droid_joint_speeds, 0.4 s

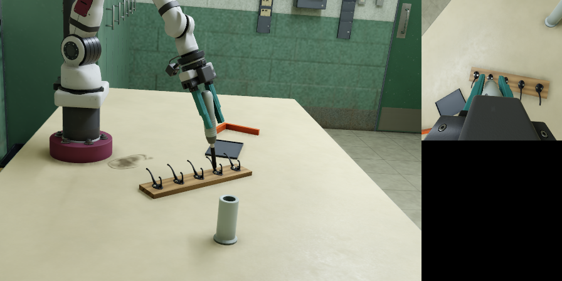R joints 27 11 130 9 16 8, 350 -165 920, 40 -14 -90, -74 -64 -23, 30. Camera 238 -1351 1252, 9 95 -31, 99 -7 8

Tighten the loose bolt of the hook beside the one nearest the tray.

[-0.50, 0.26, -0.49, -1.54, 0.68, 1.38, 1.00]
